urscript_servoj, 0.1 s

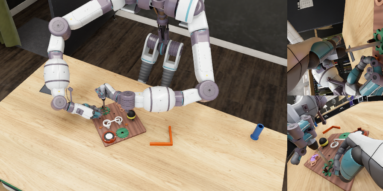R joints 91 38 -111 68 -21 68 127, 601 -123 802, -76 31 -57, 37 93 0, 0, tips 24 50 133, 28 65 135, 9 54 85. L joints 64 32 -68 99 -58 42 33, 605 -163 918, 46 -82 -35, 85 52 -11, 0, tips 84 -118 98, 31 -42 82, 7 -44 70. Torso joints 504. Base. Camera 1550 543 2149, -64 -26 -72, -43 90 5
servoj([1.5797, 0.6558, -1.9335, 1.1894, -0.3736, 1.1848, 2.2239]) # right
rq_move(255) # right
set_thumb([0.024, 0.050, 0.133]) # right
set_index([0.028, 0.065, 0.135]) # right
set_middle([0.009, 0.054, 0.085]) # right
servoj([1.1182, 0.5586, -1.1792, 1.7280, -1.0044, 0.7251, 0.5754]) # left
rq_move(255) # left
set_thumb([0.084, -0.118, 0.098]) # left
set_index([0.031, -0.042, 0.082]) # left
set_middle([0.007, -0.044, 0.070]) # left
set_torso([0.504])
set_base([0.000, 0.000, 0.0000])

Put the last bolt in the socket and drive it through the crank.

set_thumb([0.024, 0.051, 0.132]) # right
set_index([0.028, 0.063, 0.134]) # right
servoj([1.1203, 0.5590, -1.1780, 1.7265, -1.0036, 0.7281, 0.5750]) # left
set_index([0.031, -0.044, 0.078]) # left
set_middle([0.008, -0.049, 0.069]) # left
set_base([0.000, 0.000, 0.0001])
